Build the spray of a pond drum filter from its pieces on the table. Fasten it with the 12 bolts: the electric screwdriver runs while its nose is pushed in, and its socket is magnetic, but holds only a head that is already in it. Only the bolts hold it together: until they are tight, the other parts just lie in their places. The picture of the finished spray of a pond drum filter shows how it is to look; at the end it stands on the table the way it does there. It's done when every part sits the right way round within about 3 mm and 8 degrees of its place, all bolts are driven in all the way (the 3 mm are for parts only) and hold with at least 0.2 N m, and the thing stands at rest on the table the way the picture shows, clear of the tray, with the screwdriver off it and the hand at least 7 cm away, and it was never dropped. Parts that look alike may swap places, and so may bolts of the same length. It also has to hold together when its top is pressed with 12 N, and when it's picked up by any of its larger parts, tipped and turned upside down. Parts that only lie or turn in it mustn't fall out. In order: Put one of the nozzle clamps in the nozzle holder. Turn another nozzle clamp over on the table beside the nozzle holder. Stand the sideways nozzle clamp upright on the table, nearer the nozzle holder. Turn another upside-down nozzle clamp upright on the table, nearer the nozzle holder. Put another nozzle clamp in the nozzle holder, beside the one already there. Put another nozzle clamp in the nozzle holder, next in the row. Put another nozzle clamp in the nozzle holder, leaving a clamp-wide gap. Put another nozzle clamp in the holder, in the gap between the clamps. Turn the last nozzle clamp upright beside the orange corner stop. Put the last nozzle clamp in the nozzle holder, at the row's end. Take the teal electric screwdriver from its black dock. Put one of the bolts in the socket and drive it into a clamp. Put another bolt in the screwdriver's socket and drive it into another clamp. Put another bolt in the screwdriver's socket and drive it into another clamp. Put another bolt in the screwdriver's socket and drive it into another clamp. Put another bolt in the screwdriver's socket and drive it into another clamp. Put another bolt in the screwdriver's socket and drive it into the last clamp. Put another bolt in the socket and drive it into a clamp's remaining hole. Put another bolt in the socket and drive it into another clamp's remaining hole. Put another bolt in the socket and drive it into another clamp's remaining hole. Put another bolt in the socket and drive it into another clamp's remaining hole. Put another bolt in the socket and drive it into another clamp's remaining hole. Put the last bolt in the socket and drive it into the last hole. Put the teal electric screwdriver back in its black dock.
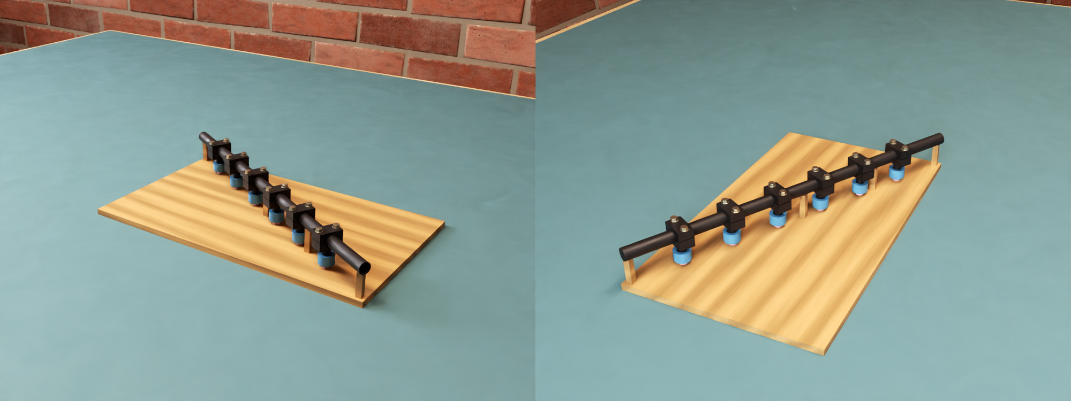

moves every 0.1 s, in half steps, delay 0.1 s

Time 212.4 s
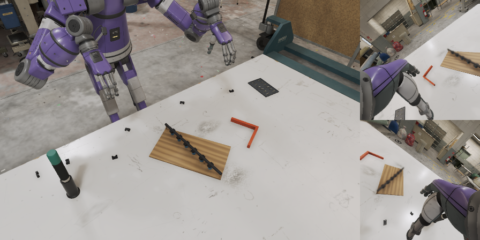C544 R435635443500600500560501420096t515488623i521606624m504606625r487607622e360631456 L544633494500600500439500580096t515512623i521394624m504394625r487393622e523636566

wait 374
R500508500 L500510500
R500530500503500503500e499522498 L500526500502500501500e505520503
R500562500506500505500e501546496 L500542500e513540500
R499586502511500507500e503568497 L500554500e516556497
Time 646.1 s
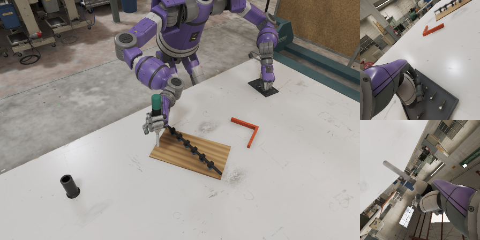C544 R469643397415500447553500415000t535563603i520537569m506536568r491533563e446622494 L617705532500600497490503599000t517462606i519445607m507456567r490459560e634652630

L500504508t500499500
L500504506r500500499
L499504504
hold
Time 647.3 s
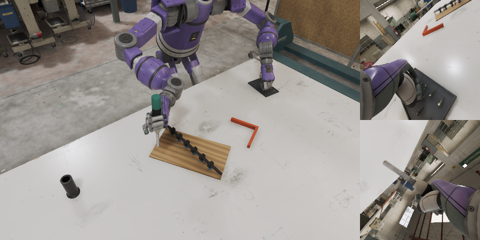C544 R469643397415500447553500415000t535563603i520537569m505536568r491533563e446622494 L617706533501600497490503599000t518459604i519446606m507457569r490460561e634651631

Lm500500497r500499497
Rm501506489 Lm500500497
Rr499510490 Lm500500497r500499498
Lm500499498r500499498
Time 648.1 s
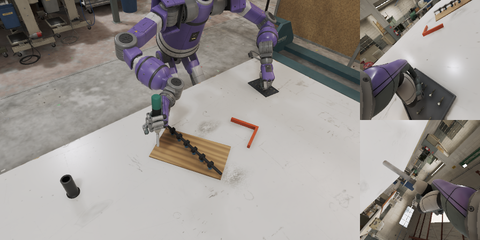C544 R469643397415500447553500415000t535563603i520537569m506536568r491533563e446622494 L617705533501600497490503599000t518459605i519446606m507455563r490457556e634650632

L500480500
L500482500
hold
hold
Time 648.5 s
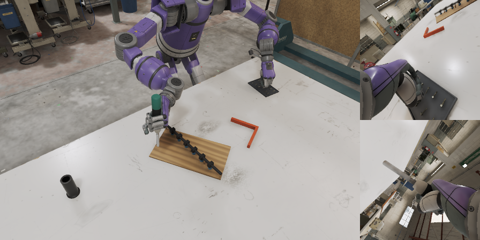C544 R469643397415499447553500415000t535563603i520537569m506536568r491533563e446622494 L617701533501600497490503599000t518459605i519446607m507455563r490457556e635649631

Rm499506489
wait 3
Lt500497499
hold
hold
Rm500506489
hold
Rr500510490
R501500502 L500498500i501504498
R506502506501498498500 L502496499
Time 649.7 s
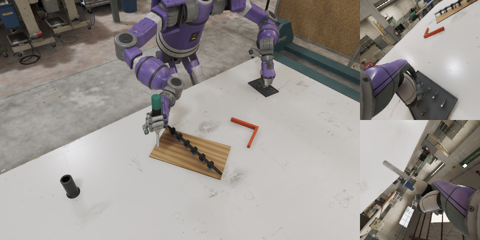C544 R469643397415500447553500415000t535563603i520537569m505536568r491533563e446622494 L617701533501600497490503599000t518459605i519446607m507455563r490457556e635649631

R514506512502498493500 L503494497499498502500
R530510522505496488500 L506492492499496504500
R543516531506494486500 L508490485500494508500
R555524542507492481500m501506489 L512492478500492515500
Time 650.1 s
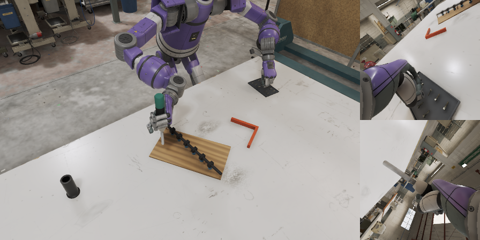C544 R473645401416505445555499416000t535563603i520537569m505536568r491533563e446622494 L618699532498600497488503599000t518459605i520446607m507455563r490457556e635649631

R565530549510490478500r499510490 L516492472500490519500t500497499
R569530554511488476500 L517496468500488521500
R571532556509488476500 L520498463499484523500i500505497
R572534557509490476500e513506494 L521502460499484525500
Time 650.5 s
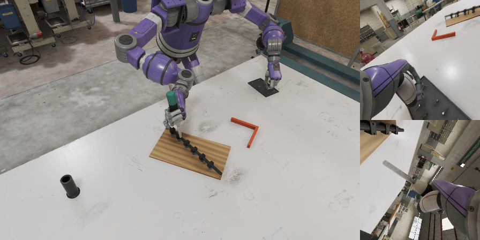C544 R487652411423521440561495421000t535563603i520537569m506536568r491533563e446624494 L621698526485599496480500598000t518459605i520446607m507455563r490457556e635651626

R571532556511490474500m500506489 L523500458499484525500t500498499i500504497
R569532554511490474500 L517500459499484525500i501504498m500500501r500500501
R569534554511488476500 L506502465499484523500m500500502r500501502
R569532554511488476500 L493500469499484523500
